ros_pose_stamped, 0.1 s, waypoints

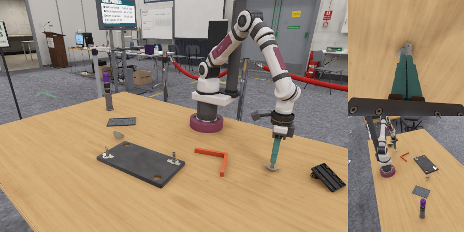R 182 376 806, 0 0 -100, -97 -25 0, 0. Camera 907 504 1232, -73 -57 -38, -62 79 0
pose: {position: {x: 0.1820, y: 0.3760, z: 0.8058}, orientation: {x: 0.789, y: -0.614, z: 0.000, w: 0.001}}
gripper: {position: 0.0002}

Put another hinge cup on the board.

pose: {position: {x: 0.1849, y: 0.3732, z: 0.8228}, orientation: {x: 0.788, y: -0.616, z: 0.000, w: 0.002}}
